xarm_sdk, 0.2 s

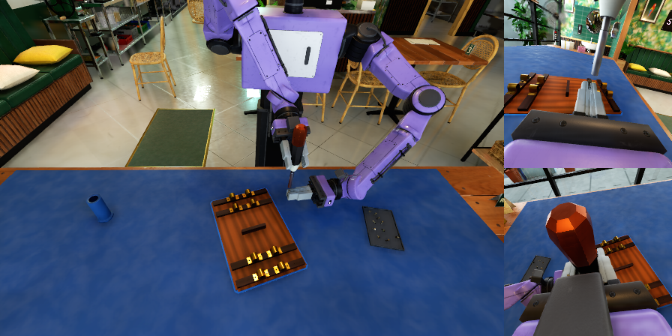R 515 28 230, 84 23 -50, 26 -97 0, 35. L 502 33 88, 26 -97 0, -97 -26 0, 3. Base. Camera 989 -58 634, -74 -5 -68, -9 100 2
right.set_servo_cartesian([514.9, 28.3, 230.1, -179.7, -60.2, 14.9])
right.set_gripper_position(317)
left.set_servo_cartesian([501.7, 32.6, 88.4, 149.1, -89.8, -44.1])
left.set_gripper_position(24)
base.move(0.0, 0.0, 0.0)

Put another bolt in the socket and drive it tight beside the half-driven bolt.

right.set_servo_cartesian([514.4, 28.4, 230.9, -179.8, -60.2, 14.9])
right.set_gripper_position(236)
left.set_servo_cartesian([500.4, 32.6, 94.3, 150.9, -89.8, -45.9])
left.set_gripper_position(49)
